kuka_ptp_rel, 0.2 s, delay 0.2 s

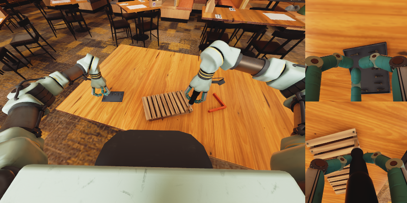R joints 86 46 -83 116 -129 116 61, 439 -208 166, -1 0 -100, -87 50 1, 23, tips 0 -17 146, 20 11 147, -16 8 147. L joints 70 42 -75 71 -145 116 6, 551 364 44, -11 9 -99, 95 30 -8, 12, tips 0 14 132, 12 -7 133, -12 -7 132. Torso joints 333. Base. Camera 96 4 598, 59 1 -81, 2 -100 0

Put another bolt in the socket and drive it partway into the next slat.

R: PTP_REL {A1 -3.46, A2 5.70, A3 4.27, A4 2.25, A5 2.77, A6 -5.28, A7 -0.93}
R: GRIP(7.5)
L: PTP_REL {A1 -0.02, A2 0.11, A3 0.02, A4 0.31, A5 -0.04, A6 0.05, A7 0.16}
L: GRIP(11.8)
